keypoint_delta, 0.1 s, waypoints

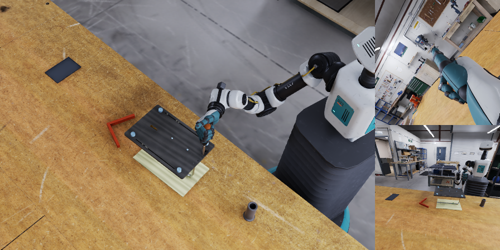R 156 1341 888, 31 -6 -95, -95 -3 -31, 0, tips 64 96 80, 22 32 65, 5 29 64, -11 31 67, -28 39 71. Base. Camera 1703, 4 81 58, 100 -5 0

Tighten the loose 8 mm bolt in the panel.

R502498501497500499497500499t500500500i500503496m500504494r500502495l500501498 B500500500
